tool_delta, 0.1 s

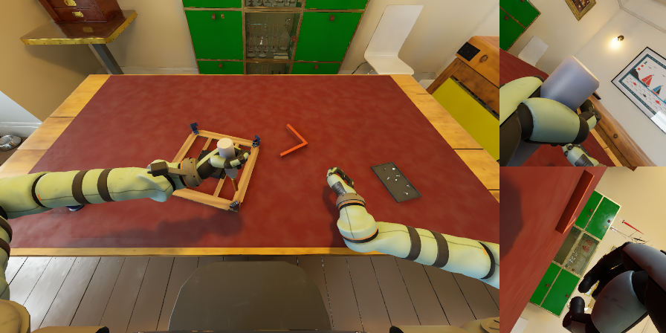R 304 460 275, 68 28 68, -68 -10 72, 2, tips 15 29 90, 15 50 92, 5 36 62. L 2 288 192, 92 -8 -39, -39 4 -92, 0, tips 30 -55 86, 17 -30 60, 5 -29 59. Base. Head 0 46. Camera 539, 0 84 55, 100 0 0

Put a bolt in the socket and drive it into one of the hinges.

R485472537505507506500t500500500i500500500m500501500 L483517492490497498500t498494495i501492485m500489489 B500500500 E499500
